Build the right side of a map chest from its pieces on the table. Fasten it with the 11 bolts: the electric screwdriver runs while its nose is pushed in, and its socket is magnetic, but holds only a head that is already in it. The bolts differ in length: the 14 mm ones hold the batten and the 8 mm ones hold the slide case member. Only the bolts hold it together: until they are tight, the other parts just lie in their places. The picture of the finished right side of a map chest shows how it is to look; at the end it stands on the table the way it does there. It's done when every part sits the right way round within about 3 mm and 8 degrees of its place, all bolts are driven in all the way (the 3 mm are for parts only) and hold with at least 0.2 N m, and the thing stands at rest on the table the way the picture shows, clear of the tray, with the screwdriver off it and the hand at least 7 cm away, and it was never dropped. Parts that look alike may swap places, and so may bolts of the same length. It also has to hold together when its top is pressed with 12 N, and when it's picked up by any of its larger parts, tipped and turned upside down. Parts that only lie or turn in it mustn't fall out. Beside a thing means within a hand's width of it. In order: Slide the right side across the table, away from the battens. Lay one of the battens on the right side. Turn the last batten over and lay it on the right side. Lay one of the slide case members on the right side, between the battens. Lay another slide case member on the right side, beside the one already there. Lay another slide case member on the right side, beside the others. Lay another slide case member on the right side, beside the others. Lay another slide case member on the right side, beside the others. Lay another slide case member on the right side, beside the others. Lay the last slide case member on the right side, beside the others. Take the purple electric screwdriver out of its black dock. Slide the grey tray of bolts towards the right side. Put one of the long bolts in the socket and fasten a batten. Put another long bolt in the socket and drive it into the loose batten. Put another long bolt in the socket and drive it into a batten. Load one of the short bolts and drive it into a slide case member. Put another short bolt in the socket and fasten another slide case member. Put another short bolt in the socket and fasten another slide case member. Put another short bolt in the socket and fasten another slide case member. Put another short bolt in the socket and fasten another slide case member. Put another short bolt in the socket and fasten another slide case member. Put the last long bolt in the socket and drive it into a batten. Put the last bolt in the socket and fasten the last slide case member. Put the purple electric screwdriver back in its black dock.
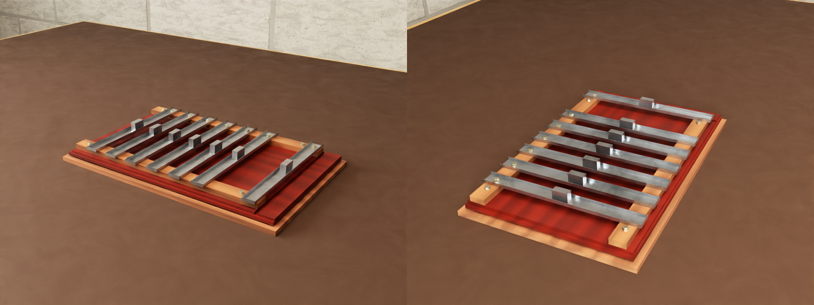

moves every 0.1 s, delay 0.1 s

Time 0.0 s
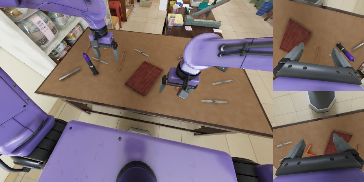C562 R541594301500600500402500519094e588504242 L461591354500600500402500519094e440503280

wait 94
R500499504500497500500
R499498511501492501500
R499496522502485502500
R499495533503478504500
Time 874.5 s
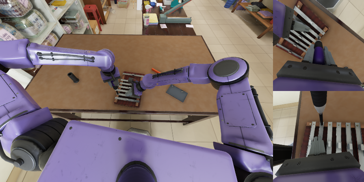C562 R482655328431572495493500600001e575560300 L465627333498600502406499466031e393543300

R500504500 L500502500
L500500500
R500505500 L500498500
L500497500
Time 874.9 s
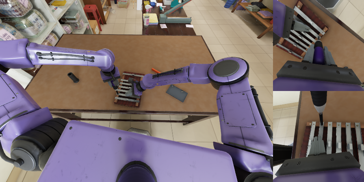C562 R482655328431572495493500600001e575560300 L465627333498600502406499466031e393543300

L500496501
L501494501
L501491501
L501489501
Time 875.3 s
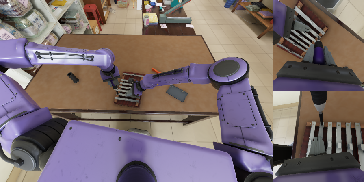C562 R482655328431572495493500600001e575560299 L465626332499600502406499466031e393543299

L500491501
hold
hold
hold
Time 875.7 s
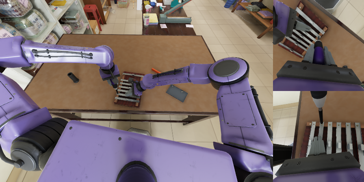C562 R482655328431572495493500600001e575561300 L465623333499600502406500466031e393541298

hold
hold
hold
hold
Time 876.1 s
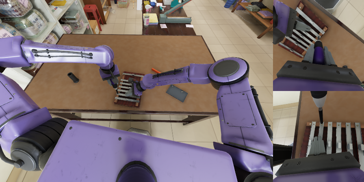C562 R482655328431572495493500600001e575561300 L465623333499600502406500466031e393541298

hold
hold
hold
hold
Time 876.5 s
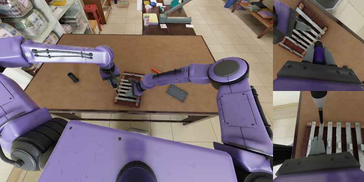C562 R482655328431572495493500600001e575561300 L465623333499600502406500466031e393541298

hold
hold
hold
hold
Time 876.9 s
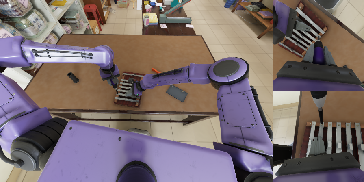C562 R482655328431572495493500600001e575561300 L465623333499600502406500466031e393541298

hold
hold
hold
hold
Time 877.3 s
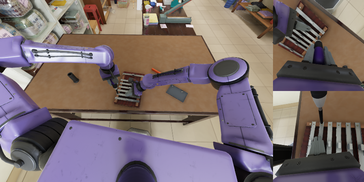C562 R482655328431572495493500600001e575561300 L465623333499600502406500466031e393541298

hold
hold
hold
hold
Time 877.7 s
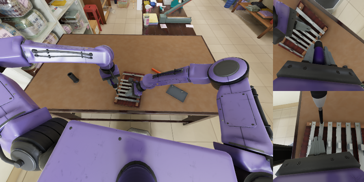C562 R482655328431572495493500600001e575561300 L465623333499600502406500466031e393541298

hold
hold
hold
hold
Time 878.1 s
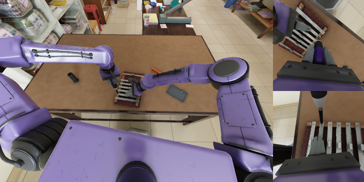C562 R482655328431572495493500600001e575561300 L465623333499600502406500466031e393541298

hold
hold
hold
hold
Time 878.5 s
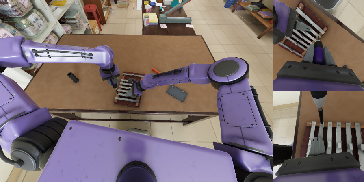C562 R482655328431572495493500600001e575561300 L465623333499600502406500466031e393541298

hold
hold
hold
hold
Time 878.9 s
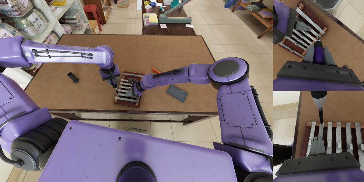C562 R482655328431572495493500600001e575561300 L465623333499600502406500466031e393541298

hold
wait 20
R500504500 L500499501
R500501500 L500497501
R499497500 L500493502
